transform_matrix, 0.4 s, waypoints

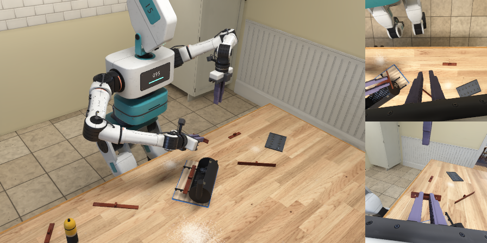R 452 -13 151, -9 90 -44, 100 10 0, 17. L 406 176 262, 1 -1 -100, 0 100 -1, 18. Base. Camera 1204 -1067 1094, -53 65 -55, 75 66 6
right matrix: -0.040 0.995 -0.089 0.452 0.435 0.098 0.895 -0.013 0.900 -0.003 -0.437 0.151; gripper: 0.017
left matrix: -1.000 -0.004 0.010 0.406 -0.004 1.000 -0.009 0.176 -0.010 -0.009 -1.000 0.262; gripper: 0.018
base: 0.000 0.000 0.000

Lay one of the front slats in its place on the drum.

right matrix: -0.159 0.978 -0.132 0.476 0.754 0.206 0.624 -0.015 0.637 -0.001 -0.771 0.131; gripper: 0.000
left matrix: -1.000 -0.005 0.005 0.370 -0.005 1.000 -0.002 0.282 -0.005 -0.002 -1.000 0.294
